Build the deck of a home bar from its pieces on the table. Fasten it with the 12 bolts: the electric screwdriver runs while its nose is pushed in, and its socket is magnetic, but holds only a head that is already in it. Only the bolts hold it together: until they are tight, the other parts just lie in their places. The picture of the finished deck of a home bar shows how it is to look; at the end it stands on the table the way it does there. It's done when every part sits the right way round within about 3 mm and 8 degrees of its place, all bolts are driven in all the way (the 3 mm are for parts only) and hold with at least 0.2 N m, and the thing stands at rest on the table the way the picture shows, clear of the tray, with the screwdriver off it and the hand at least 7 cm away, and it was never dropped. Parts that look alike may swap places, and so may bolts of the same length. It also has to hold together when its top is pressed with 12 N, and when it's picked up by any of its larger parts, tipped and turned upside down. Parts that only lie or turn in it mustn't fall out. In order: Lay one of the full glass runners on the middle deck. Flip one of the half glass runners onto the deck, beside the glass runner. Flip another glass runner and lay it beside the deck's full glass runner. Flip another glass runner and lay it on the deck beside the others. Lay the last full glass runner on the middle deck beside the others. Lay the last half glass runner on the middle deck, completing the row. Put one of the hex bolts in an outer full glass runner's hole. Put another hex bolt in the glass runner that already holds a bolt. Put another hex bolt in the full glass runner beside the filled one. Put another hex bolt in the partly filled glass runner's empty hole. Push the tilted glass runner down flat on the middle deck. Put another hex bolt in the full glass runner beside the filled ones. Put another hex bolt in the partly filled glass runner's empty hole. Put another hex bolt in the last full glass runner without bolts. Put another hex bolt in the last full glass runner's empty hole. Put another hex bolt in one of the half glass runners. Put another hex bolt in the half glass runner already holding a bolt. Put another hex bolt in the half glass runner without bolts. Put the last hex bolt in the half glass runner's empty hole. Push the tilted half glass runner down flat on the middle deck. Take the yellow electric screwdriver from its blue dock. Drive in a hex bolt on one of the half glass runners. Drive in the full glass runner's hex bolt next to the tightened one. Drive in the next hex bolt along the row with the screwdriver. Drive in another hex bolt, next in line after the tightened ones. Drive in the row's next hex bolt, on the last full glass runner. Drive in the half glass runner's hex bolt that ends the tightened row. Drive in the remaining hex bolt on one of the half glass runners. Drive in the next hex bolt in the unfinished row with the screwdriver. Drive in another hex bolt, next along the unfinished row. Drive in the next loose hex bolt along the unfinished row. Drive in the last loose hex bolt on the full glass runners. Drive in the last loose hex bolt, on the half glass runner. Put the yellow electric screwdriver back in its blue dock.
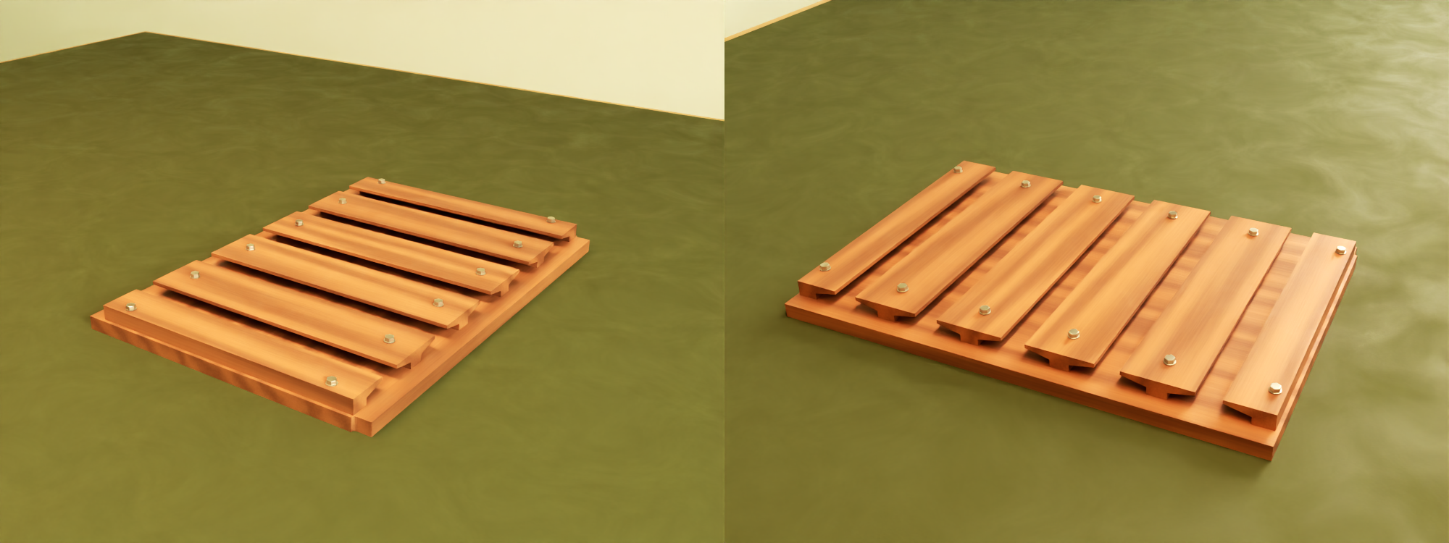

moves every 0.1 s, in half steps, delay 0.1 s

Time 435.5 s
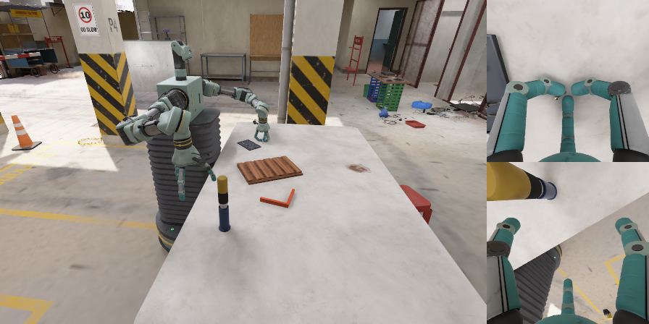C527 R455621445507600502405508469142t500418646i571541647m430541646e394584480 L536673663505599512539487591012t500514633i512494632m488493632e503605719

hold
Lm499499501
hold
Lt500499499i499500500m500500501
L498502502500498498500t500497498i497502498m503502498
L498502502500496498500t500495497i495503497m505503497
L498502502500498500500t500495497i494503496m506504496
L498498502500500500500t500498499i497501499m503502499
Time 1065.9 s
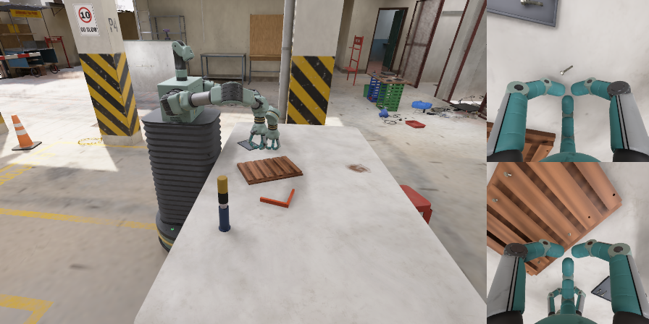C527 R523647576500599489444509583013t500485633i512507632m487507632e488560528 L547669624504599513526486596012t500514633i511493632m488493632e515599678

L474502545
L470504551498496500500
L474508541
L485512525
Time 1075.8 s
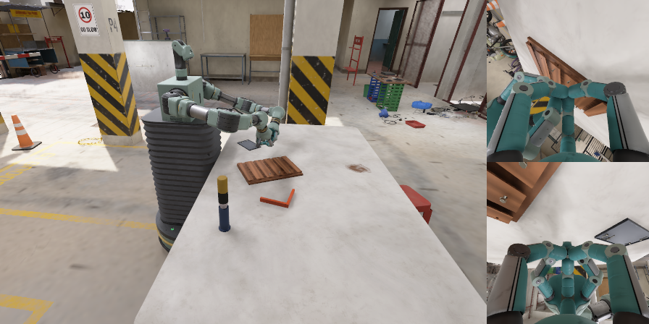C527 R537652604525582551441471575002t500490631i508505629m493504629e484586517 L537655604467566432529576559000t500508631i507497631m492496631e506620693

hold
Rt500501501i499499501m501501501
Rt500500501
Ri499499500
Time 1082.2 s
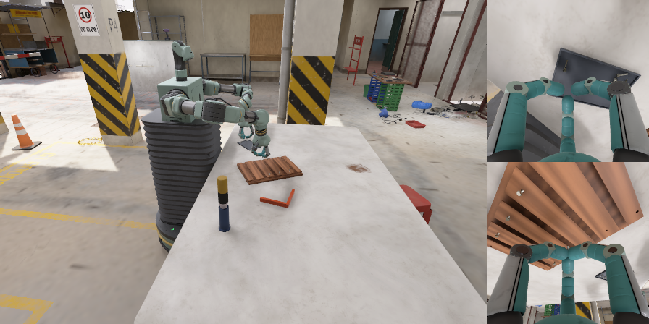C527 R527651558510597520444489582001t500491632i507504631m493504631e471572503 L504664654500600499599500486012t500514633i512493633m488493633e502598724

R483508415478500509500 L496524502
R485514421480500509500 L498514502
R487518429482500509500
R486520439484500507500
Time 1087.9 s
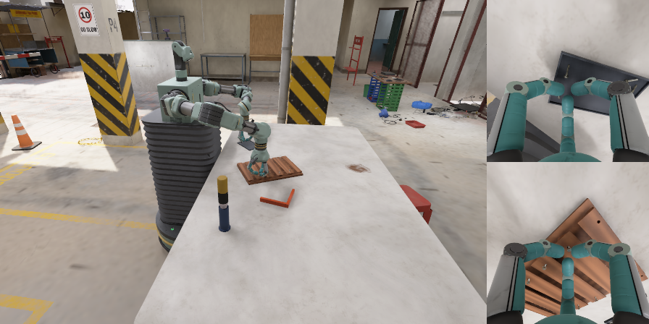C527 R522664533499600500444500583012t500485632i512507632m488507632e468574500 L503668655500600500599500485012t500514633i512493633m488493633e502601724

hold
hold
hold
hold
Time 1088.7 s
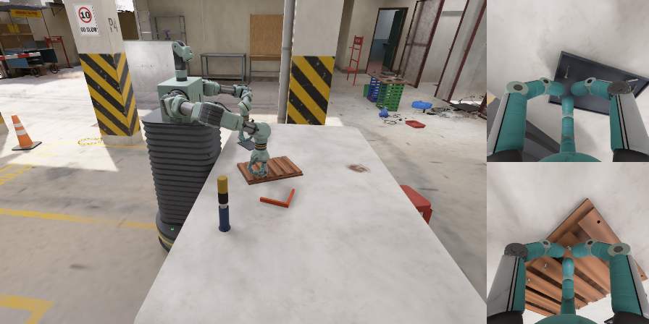C527 R522664533499600500444500583013t500485633i513507633m488507632e468574500 L503668655500600500599500485012t500514633i512493633m488493633e502601724

hold
hold
hold
hold
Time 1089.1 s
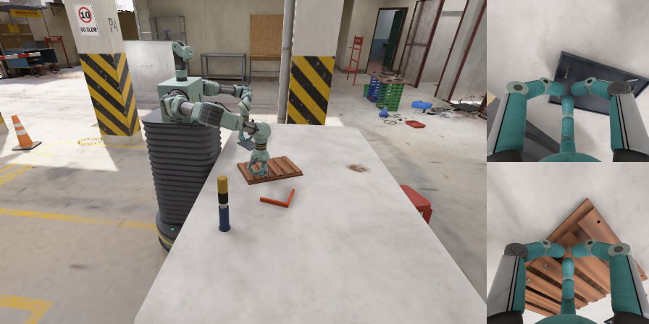C527 R522664533499600500444500583013t500485633i513507633m488507632e468574500 L503668655500600500599500485012t500514633i512493633m488493633e502601724

hold
hold
hold
hold
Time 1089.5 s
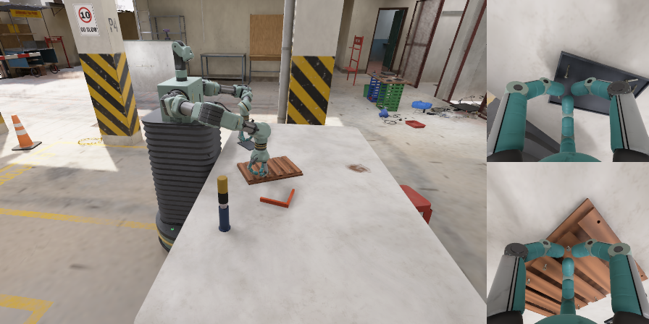C527 R522664533499600500444500583013t500485633i513507633m488507632e468574500 L503668655500600500599500485012t500514633i512493633m488493633e502601724

hold
hold
hold
hold
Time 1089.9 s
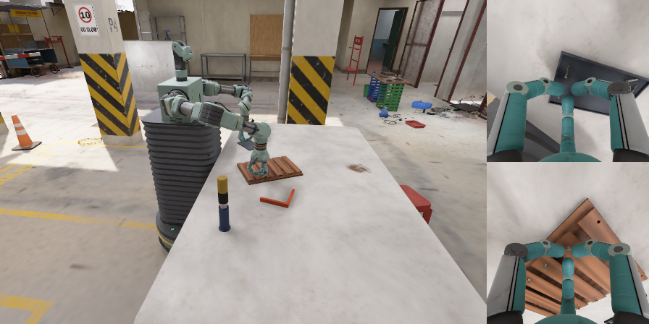C527 R522664533499600500444500583013t500485633i513507633m488507632e468574500 L503668655500600500599500485012t500514633i512493633m488493633e502601724

hold
hold
hold
hold
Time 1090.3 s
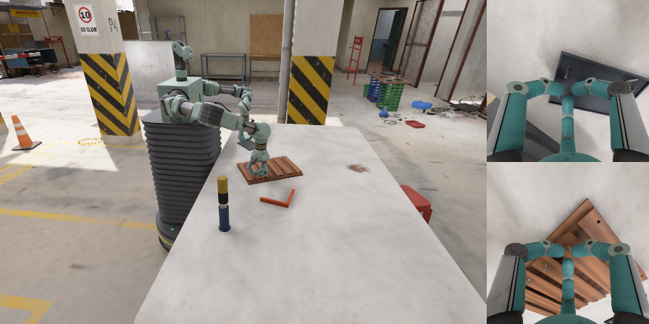C527 R522664533499600500444500583013t500485633i513507633m488507632e468574500 L503668655500600500599500485012t500514633i512493633m488493633e502601724

hold
hold
hold
hold
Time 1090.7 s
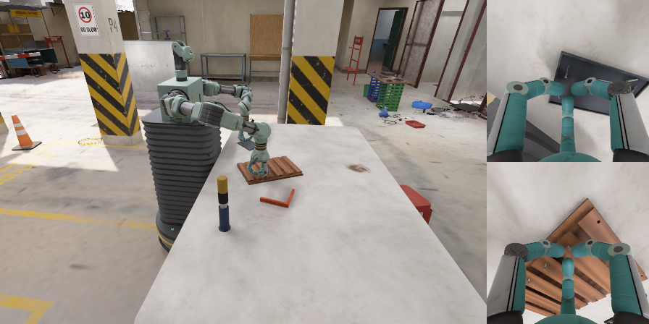C527 R522664533499600500444500583013t500485633i513507633m488507632e468574500 L503668655500600500599500485012t500514633i512493633m488493633e502601724

hold
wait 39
R498486502 L502498506508502502500
R498470500 L505498514518502507500
R498442500 L511500518528504511500
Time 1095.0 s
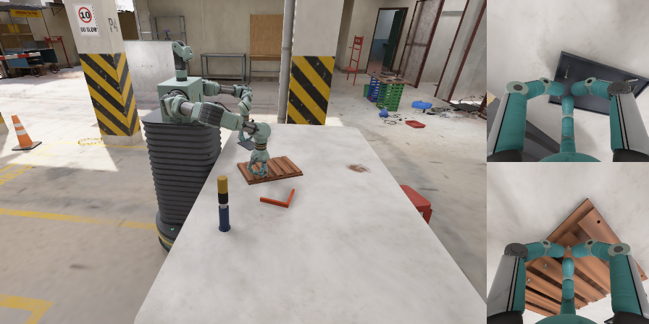C527 R522664533499600500444500583013t500485633i513507633m488507632e468574500 L503668655500600500599500485012t500514633i512493633m488493633e502601724

R498416500 L513502521532504513500
R498408502 L511508516528504511500
R498416502 L506512512
R496442502 L502514510
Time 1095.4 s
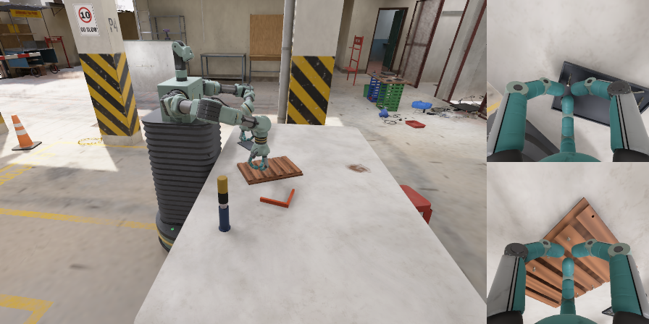C527 R522654533500600500444500583013t500485633i513507633m488508632e466569500 L505669658494599515598509484012t500514633i512493633m488493633e506597718

R496466502 L500512506
L498510504
R498492500 L498508502t500498500i498501500m502501500
L498506500500498500500t500498499i498502499m502502499
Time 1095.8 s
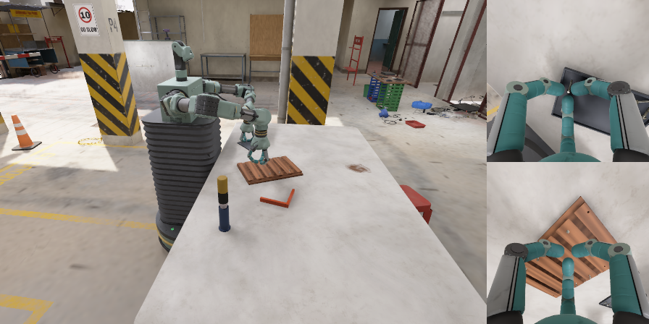C527 R522647534500600500444500583013t500485633i513507633m488508632e465565499 L506671659492598518598511484012t500514633i512493633m488493633e506598716

L498502500500496500500t500496498i495503497m505503497
Lt500496497i495503496m505503496
L498500502500500500500t500497498
Lt500498499i497502498
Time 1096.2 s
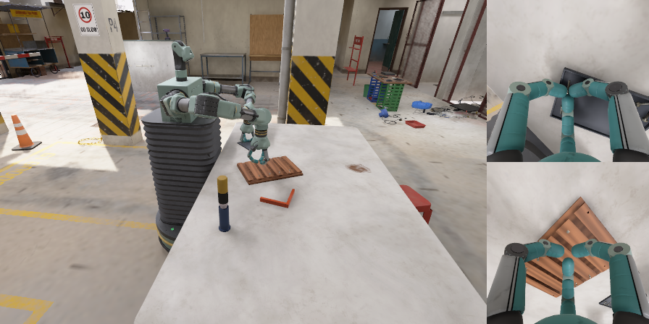C527 R522647533499600500444499583013t500485633i513507633m488508632e465565499 L505672659492598518598511485003t500510631i508495631m492495630e506599716

L498498500500500500500m502501500
hold
R498498502 L498498500500500500500
L500498496500502500500t500497499i497503498
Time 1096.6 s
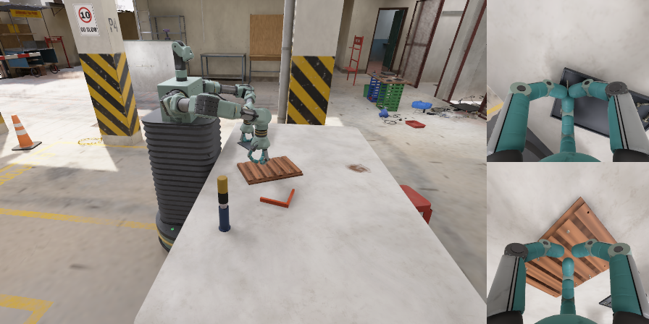C527 R522647533499600500444500583013t500485633i513507633m488508632e465565499 L505672659492598518598511485002t500510631i508495631m493496630e506599716

L500498490
L503498486492502496500
L503500484482500491500i497504498m502501499
L502500488472500489500
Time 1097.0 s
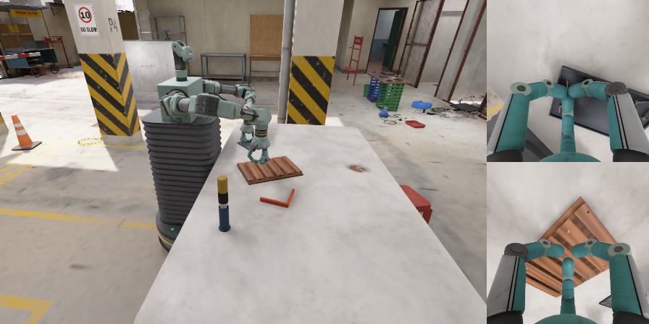C527 R522647533499600500444500583013t500485633i513507633m488508632e465565499 L506672658492598518598511484002t500510631i508495631m493496630e507599715

L502500492466500487500
L500500496470500489500
hold
L498498500
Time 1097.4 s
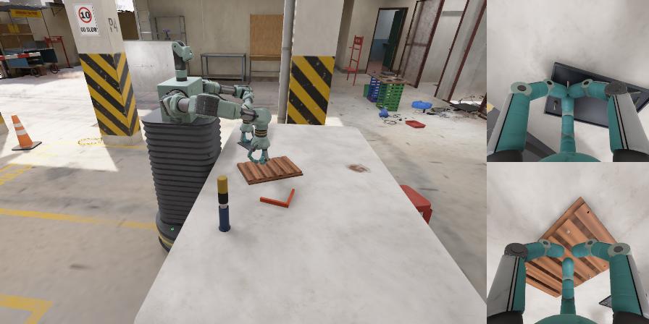C527 R522647533499600500444500583013t500485633i513507633m488508632e465565499 L507672655498600504599502483001t500509631i508495631m494496630e503601722

L500492500
L500486500
L498478500
L498480502
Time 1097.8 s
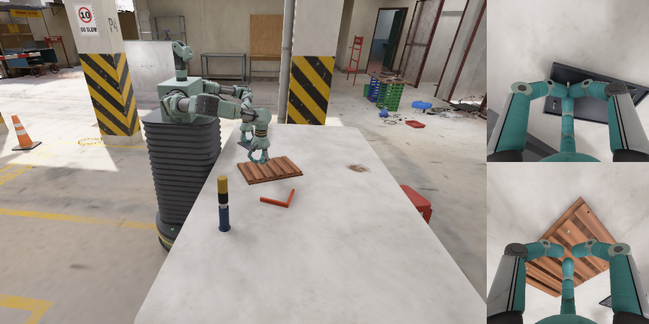C527 R522647533499600500444500583013t500485633i513507633m488508632e465565499 L507672655500600500599500483001t500509631i508496631m494496630e501602724

L498484502
hold
hold
hold
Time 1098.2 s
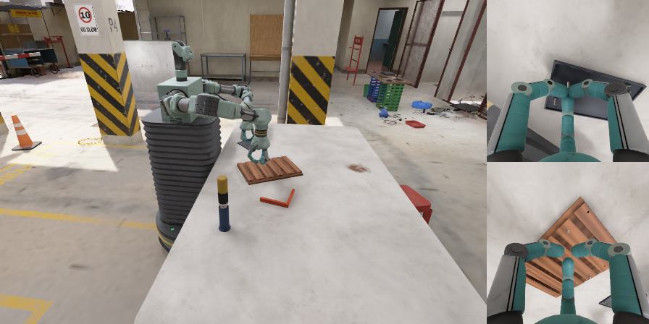C527 R522647533499600500444500583013t500485633i513507633m488508632e465565499 L507669655500600500599500483001t500509631i508496631m494496630e501600725

L498498500
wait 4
Li496502497m501501499
hold
hold
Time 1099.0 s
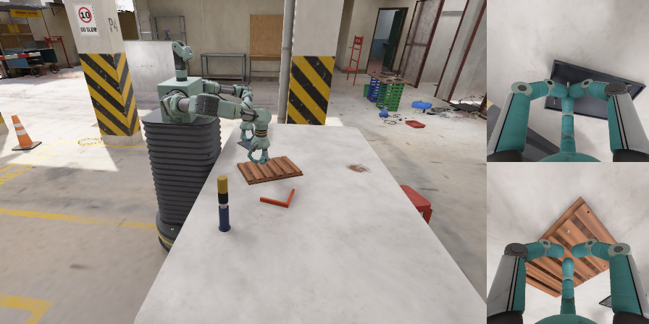C527 R522647533499600500444500583013t500485633i513507633m488508632e465565499 L507669655500600500599500483002t500509631i508496631m493496631e501600725

hold
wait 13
Li497502498
hold
hold
